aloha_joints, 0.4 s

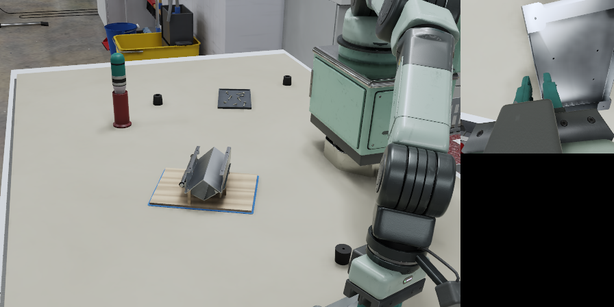R joints -67 80 -17 39 13 57 128, 340 575 71, 13 5 -99, -92 -35 -14, 22. Camera 674 1009 591, -28 -85 -45, -95 31 2
[-1.177, 1.398, -0.289, 0.674, 0.221, 0.987, 2.232, 0.23]

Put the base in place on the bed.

[-1.153, 1.503, -0.289, 0.538, 0.221, 1.011, 2.244, 0.23]
